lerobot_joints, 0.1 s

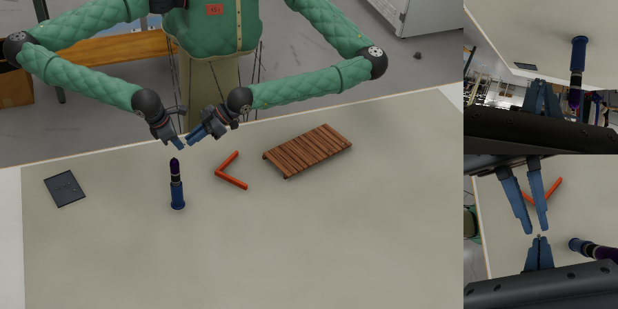R joints 82 70 -86 117 -77 69 -46, 664 -313 166, 1 43 -90, 100 -1 0, 2. L joints 78 20 -88 106 84 -36 -8, 665 -277 181, 0 -82 -58, 100 0 0, 14. Torso joints 624. Base. Camera 1988 -552 1357, -70 22 -68, 29 96 1
{"right_j1.pos": 81.7, "right_j2.pos": 70.2, "right_j3.pos": -86.2, "right_j4.pos": 117.2, "right_j5.pos": -76.8, "right_j6.pos": 69.1, "right_j7.pos": -46.3, "right_grip.pos": 1, "left_j1.pos": 77.8, "left_j2.pos": 19.9, "left_j3.pos": -87.8, "left_j4.pos": 105.7, "left_j5.pos": 84.4, "left_j6.pos": -36.4, "left_j7.pos": -7.7, "left_grip.pos": 13, "t1.pos": 624.4, "forward.pos": 0.0, "left.pos": 0.0, "turn_left.pos": 0.0}

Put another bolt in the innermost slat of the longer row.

{"right_j1.pos": 81.7, "right_j2.pos": 70.2, "right_j3.pos": -86.2, "right_j4.pos": 117.2, "right_j5.pos": -76.7, "right_j6.pos": 69.1, "right_j7.pos": -46.3, "right_grip.pos": 0, "left_j1.pos": 77.7, "left_j2.pos": 19.3, "left_j3.pos": -87.8, "left_j4.pos": 105.3, "left_j5.pos": 84.1, "left_j6.pos": -36.4, "left_j7.pos": -7.4, "left_grip.pos": 13, "t1.pos": 624.4, "forward.pos": 0.0, "left.pos": -0.1, "turn_left.pos": 0.0}
